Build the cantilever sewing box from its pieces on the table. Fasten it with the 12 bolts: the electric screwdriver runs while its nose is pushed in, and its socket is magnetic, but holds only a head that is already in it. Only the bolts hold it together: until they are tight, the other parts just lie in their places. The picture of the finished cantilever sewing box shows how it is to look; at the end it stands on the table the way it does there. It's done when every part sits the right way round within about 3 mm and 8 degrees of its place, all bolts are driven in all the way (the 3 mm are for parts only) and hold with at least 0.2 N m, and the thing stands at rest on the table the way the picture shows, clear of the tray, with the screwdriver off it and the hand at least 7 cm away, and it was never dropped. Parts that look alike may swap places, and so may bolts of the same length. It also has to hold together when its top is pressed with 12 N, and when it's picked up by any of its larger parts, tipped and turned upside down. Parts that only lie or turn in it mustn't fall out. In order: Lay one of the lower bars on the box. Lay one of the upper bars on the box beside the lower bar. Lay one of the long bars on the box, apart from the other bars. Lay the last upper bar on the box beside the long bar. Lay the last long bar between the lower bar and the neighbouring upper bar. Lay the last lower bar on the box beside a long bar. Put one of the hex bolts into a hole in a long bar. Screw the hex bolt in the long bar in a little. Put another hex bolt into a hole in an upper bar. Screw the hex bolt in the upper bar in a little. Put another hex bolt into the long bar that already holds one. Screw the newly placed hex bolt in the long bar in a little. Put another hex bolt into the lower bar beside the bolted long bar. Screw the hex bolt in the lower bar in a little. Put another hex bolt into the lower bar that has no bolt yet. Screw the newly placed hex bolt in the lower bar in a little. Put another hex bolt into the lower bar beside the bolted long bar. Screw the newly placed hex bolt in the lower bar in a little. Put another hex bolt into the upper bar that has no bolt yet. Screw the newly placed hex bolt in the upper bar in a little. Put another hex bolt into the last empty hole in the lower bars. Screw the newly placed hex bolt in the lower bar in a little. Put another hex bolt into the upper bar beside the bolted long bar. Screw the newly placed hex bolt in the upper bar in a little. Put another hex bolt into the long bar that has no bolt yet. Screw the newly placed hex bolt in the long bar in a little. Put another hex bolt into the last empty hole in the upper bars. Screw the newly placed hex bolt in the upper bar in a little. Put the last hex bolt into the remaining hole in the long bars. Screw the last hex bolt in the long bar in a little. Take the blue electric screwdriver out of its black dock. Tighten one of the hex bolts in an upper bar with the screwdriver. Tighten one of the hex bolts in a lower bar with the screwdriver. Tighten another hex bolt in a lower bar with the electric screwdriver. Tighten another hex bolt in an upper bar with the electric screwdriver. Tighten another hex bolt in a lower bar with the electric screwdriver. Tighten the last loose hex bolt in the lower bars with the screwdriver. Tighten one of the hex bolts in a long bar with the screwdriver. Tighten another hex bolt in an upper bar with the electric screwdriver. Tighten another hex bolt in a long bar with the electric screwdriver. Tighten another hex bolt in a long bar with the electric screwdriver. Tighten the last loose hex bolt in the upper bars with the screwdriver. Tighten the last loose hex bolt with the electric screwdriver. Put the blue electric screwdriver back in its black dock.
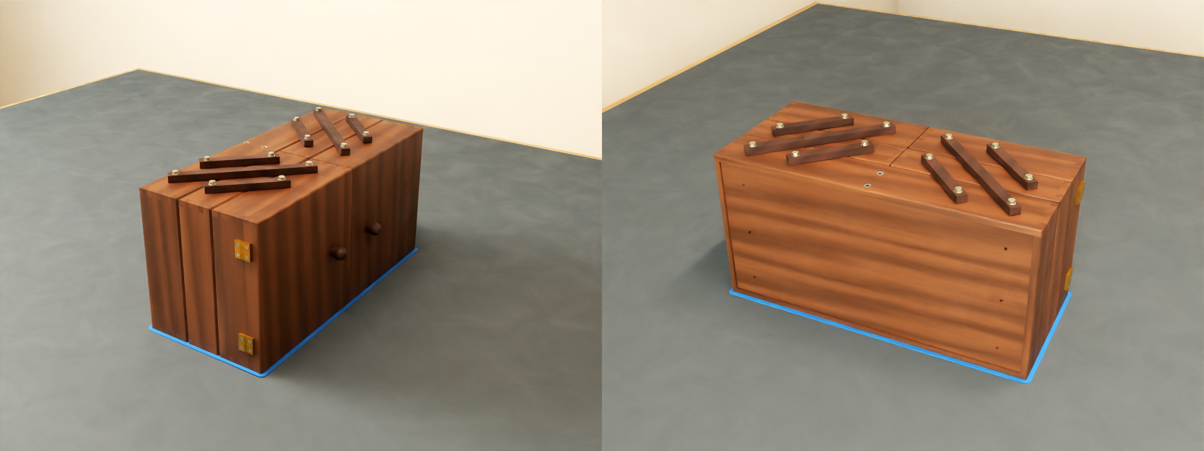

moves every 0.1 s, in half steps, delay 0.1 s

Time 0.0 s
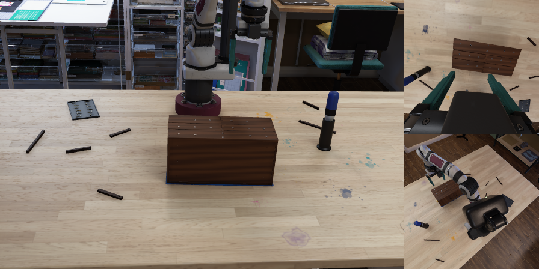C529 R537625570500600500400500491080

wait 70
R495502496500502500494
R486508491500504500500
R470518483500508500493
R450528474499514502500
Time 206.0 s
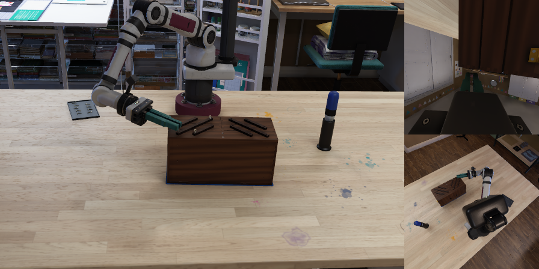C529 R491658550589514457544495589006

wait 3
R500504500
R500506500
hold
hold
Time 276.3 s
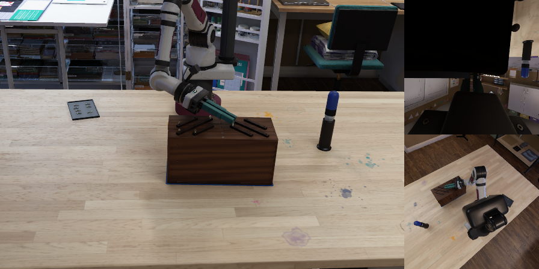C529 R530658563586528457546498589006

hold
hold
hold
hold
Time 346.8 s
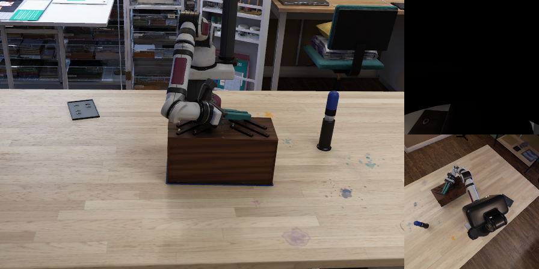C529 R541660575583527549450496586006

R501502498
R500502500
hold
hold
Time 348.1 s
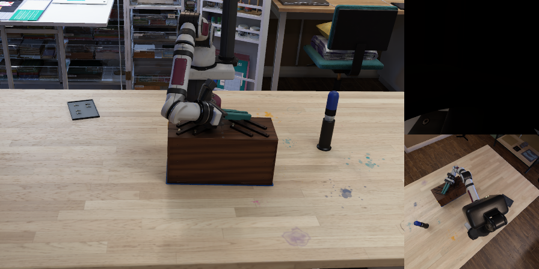C529 R541660575582527550449496586018

hold
hold
hold
R499496502
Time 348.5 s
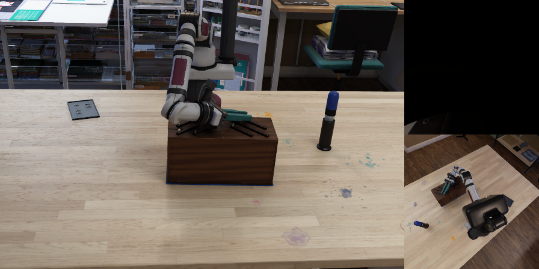C529 R541660575583528549450496586013

R499494502497498501500
R499492502490492503505
R499490502483484505503
R499492502471476509500
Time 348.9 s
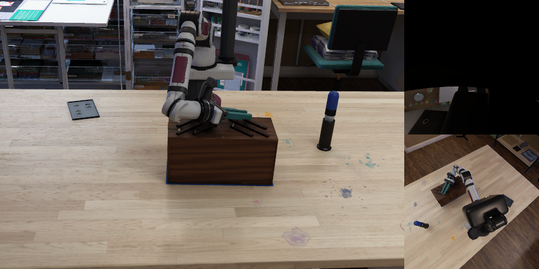C529 R541659575581530550448498585013

R499494502462470510500
R497496503457462512500
R497498501455458512500
R497500501454456511500
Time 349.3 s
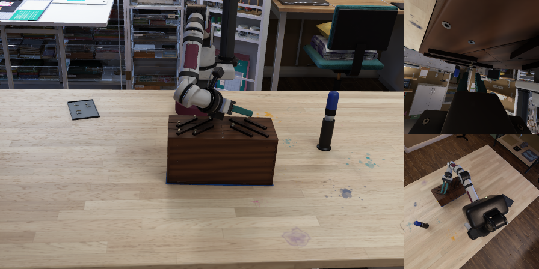C529 R540658576564552557427516566016

R500500500454456509500
R500500500457454508500
R498500499459452509500
R498502499457452508500
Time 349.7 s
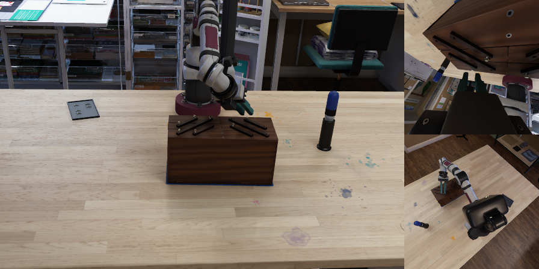C529 R540658576544571555411527536016

R500504500457450506500
R500502500459450507500
R499502497459450507500
R498504499462448506500
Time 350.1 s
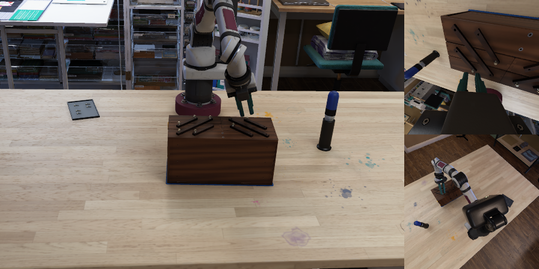C529 R540658576522588542404527493016

R498504499462448506500
R500504500462448506500
R501504498464450506500
R503504499468454506500
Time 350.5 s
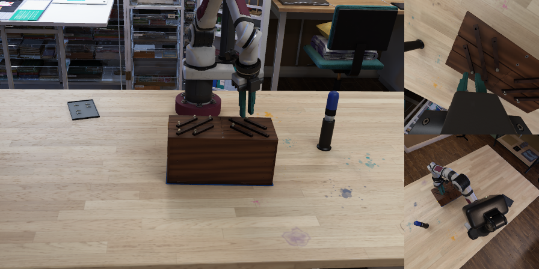C529 R540659575506598520414516451016

R503502499475462504500
R503502499482474502500
R502500501489484502500
R500500500
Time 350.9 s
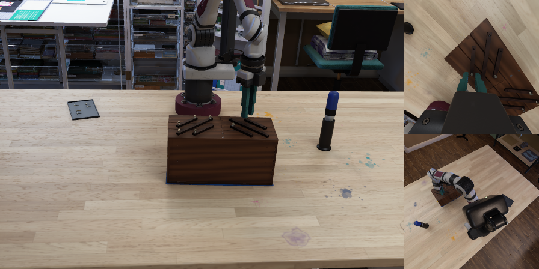C529 R540660575500600501433501426016

hold
hold
hold
hold
hold
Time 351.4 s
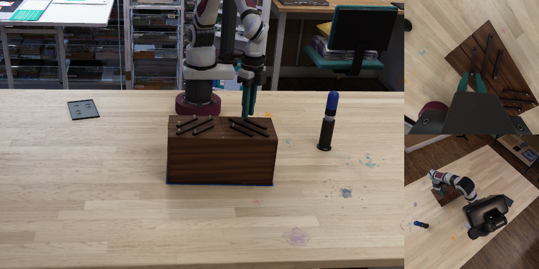C529 R540660575500600500434500425016

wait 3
R500504500
R500508500
hold
R500502500500500500484
hold
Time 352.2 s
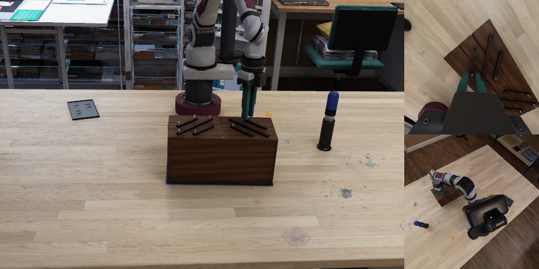C529 R540661575500600500434500425016

hold
hold
R500500500500498500507
R500500500500472500500
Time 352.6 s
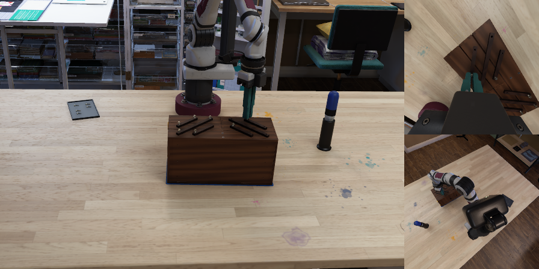C529 R540661575500600500434500425004

R500500500500434500500
R500500500500412500500
R499500502498406499500
R500500500498406499500
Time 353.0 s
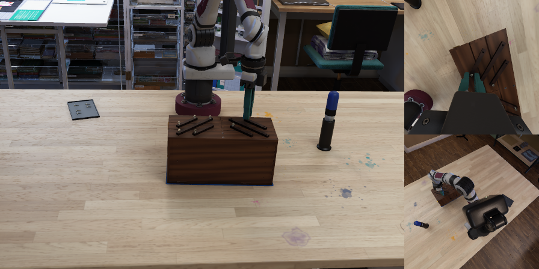C529 R540661575500600500477500403012

R500500500500406500500
R500500500500432500500
R500500500500470500488
hold
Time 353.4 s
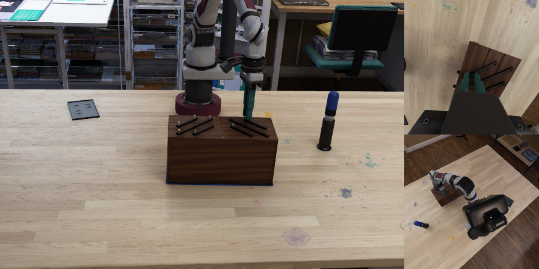C529 R540661575500600500532500405012

hold
hold
R500500500500500500507
R500500500500472500500
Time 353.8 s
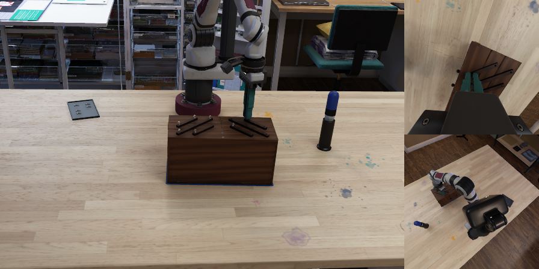C529 R540661575500600500532500405005

R500500500500434500500
R500500500498412499500
R498500499498406499500
R498500499500406500500
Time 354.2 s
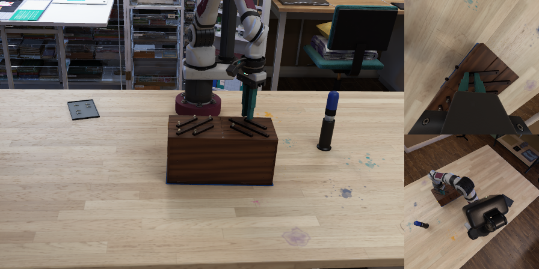C529 R540661575500600499573500431012

R500500500500408500500
R500500500500434500500
R500500500500470500488
hold
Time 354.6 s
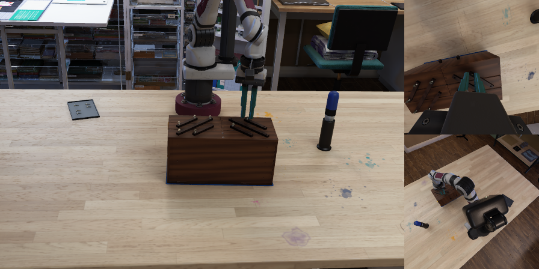C529 R539661574500600500598500480012

hold
hold
hold
hold
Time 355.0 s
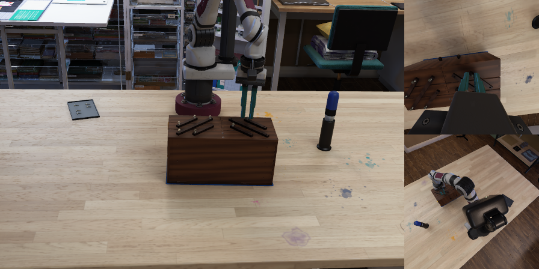C529 R540661574500600500598500481009

hold
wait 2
R500502500
R500504500500502500500
R500504500500534500500
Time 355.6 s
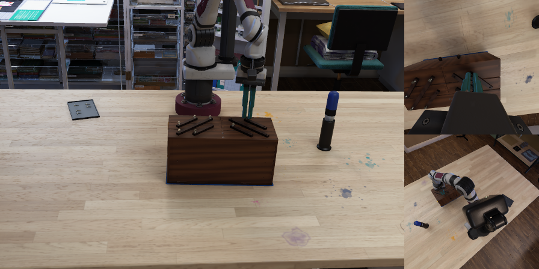C529 R539661574500600500598500480004

R500504500500578500500
R501504498500604500500
R501504498500614500500
R499504497500616500500
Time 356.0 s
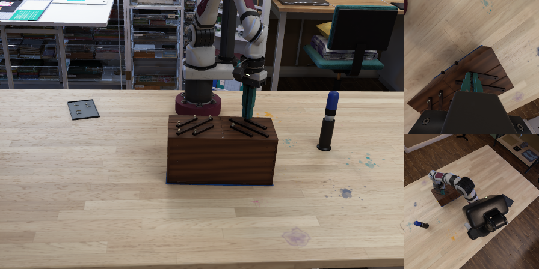C529 R539661575500600500572500431004

R500504500500614500500
R500504500500614500500
R500504500500614500500
R500504500500614500500
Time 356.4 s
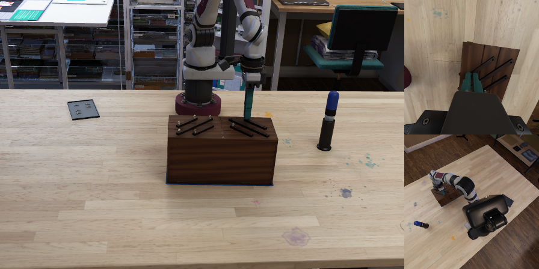C529 R539661575500600500486500401004

R500504500502614501500
R500504500502614501500
R500502500500614500500
R500502500500616500500
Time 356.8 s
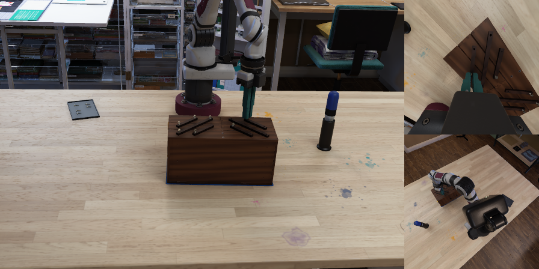C529 R540661575500600500418500443004

R500502500500614500500
R500502500500614500500
R500502500500614500500
R500502500500614500500
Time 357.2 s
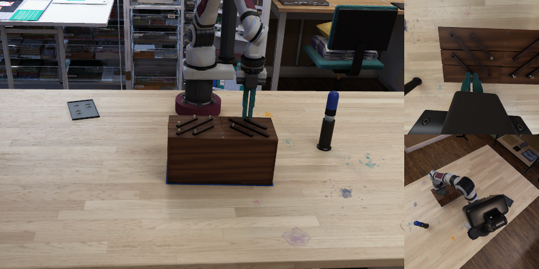C529 R540661575500600500403500524004

R500502500500614500500
R500502500500614500500
R500504500500614500500
R500504500499614502500
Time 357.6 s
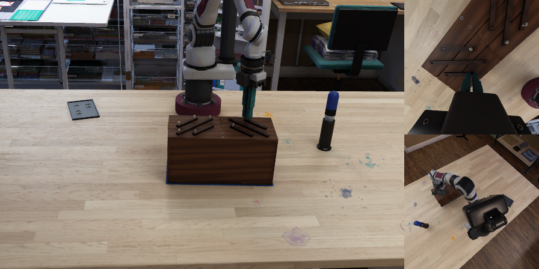C529 R540662575501600500452500588004

R498504499499614502500
R498504499499612502500
R498504499499614502500
R498502499501614503500
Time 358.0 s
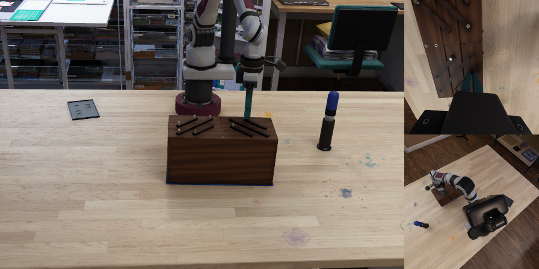C529 R540662574501600500533500594004

R498502499502614501500
R498502499501614503500
R500502500501612503500
R500502500499580502500
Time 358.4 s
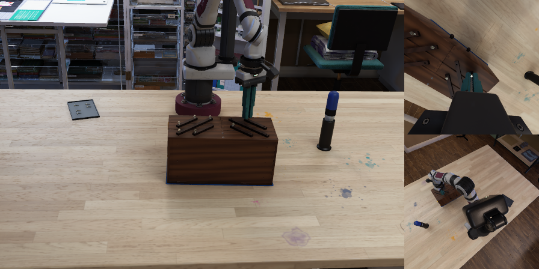C529 R540662574500600500588500548004

R500502500500536500500
R498502499502508501500
hold
hold
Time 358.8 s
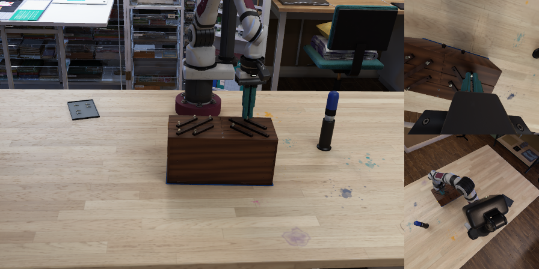C529 R540662574500600500597500523004

hold
R500500500
R500496500
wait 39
R500496500500500500514
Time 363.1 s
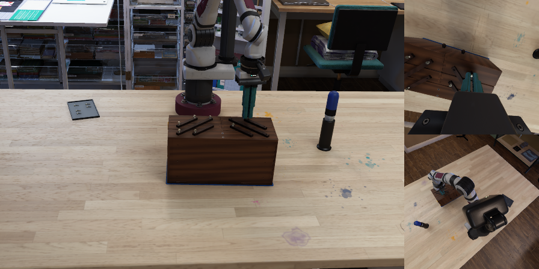C529 R540661574500600500597500524004

R500496500500500500509
hold
R499500502
hold
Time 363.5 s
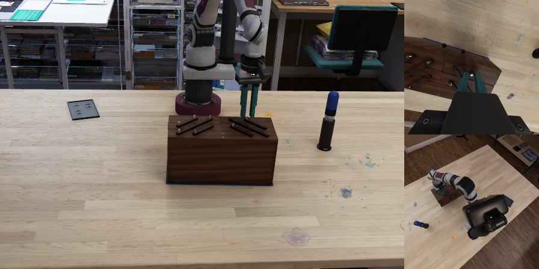C529 R540661574500600499597500524013

hold
R498498499
R496494499
R489486496500502500500
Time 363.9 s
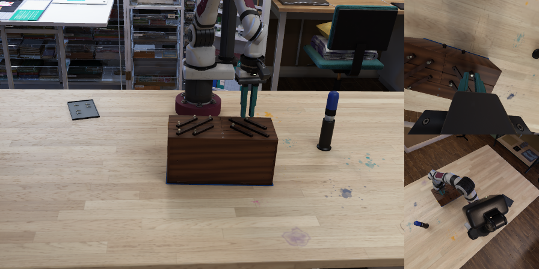C529 R539660574500600500597500524013

R472478490502506501500
R452474485502512501500
R433474480501516503500
R414474478501520503503
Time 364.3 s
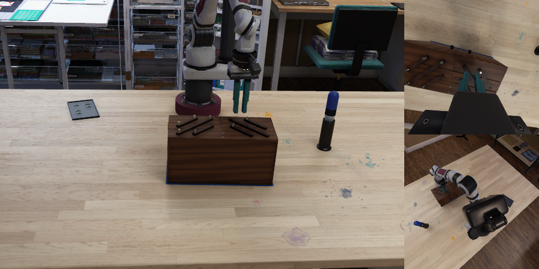C529 R530655571500600501599500516013

R402478482501522503500
R396482488501524503500
R392488493503524503496
R391494497503524503495
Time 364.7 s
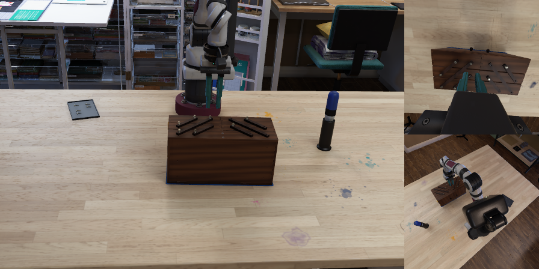C529 R511651569500600502600500501016

R387500502503524503500
R387504506503524503500
R390508512501524503500
R392514517501524503500
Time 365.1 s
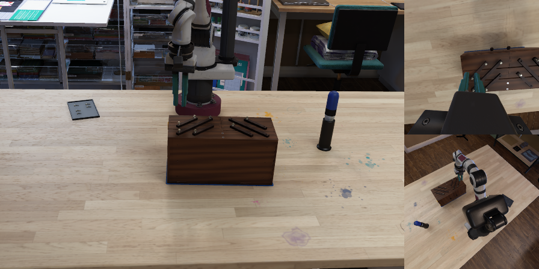C529 R485652570500600504598500481011

R396520524503524503500
R401522533503522503500
R403524540504522501500
R405526545504524501503
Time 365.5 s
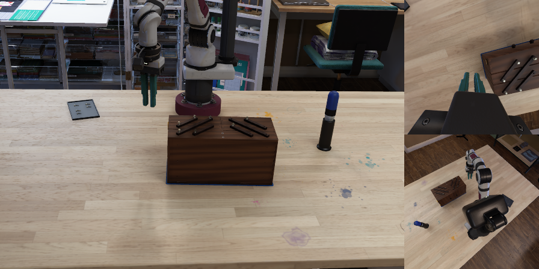C529 R463656576502600506594501465011

R406528549503524503500
R409530552501522503496
R411536558502522501500
R418540562504522501500
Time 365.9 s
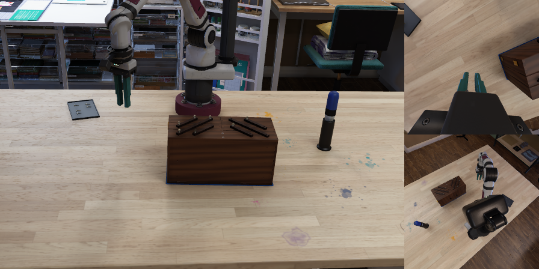C529 R444663587503600506586500450010

R423540566504522501500
R425538573502522501500
R430538577502524501500
R435540581504524501500
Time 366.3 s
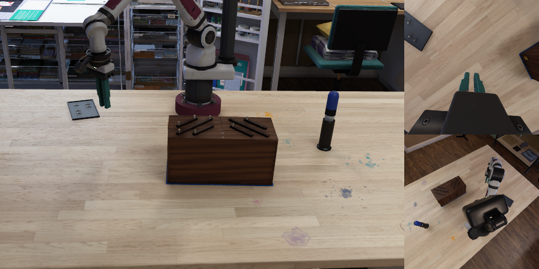C529 R430670600505600507578500438010

R440540585504522501500
R446540587503522499500
R449540588503522499500
R452540591504522501500
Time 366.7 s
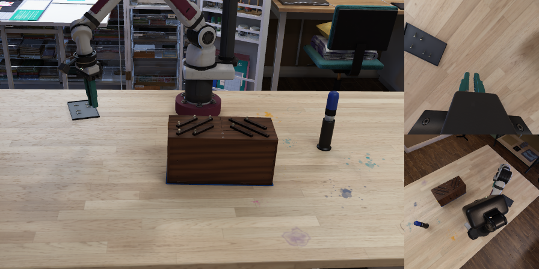C529 R416679620508599507565500424010

R460536594504522501500
R465536598503524499500
R469536599503524499500
R473536599503522499500
